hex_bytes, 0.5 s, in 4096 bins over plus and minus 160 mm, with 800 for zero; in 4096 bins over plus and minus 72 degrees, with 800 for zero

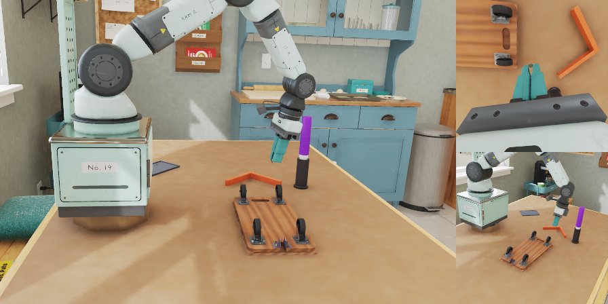R 157 326 1173, -21 98 3, -35 -10 93, 6. Camera 453, 1 26 97, 100 -4 0

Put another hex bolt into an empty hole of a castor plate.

71A3629FB80372DBFBFF1
